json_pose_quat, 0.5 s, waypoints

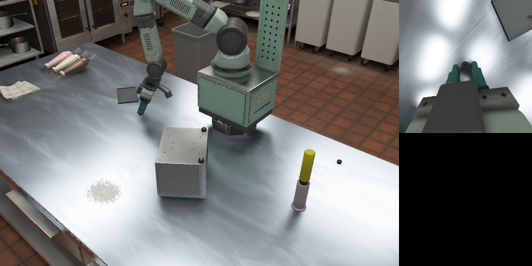R 213 -349 27, 20 -30 -93, -83 -56 0, 31. Camera 1136 790 892, -62 -54 -57, -66 75 0
{"arm": {"position": [0.213, -0.349, 0.027], "rotation": [0.088, 0.868, -0.461, 0.164], "gripper": 0.031}}

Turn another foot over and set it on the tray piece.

{"arm": {"position": [0.212, -0.350, 0.017], "rotation": [0.090, 0.867, -0.461, 0.168]}}
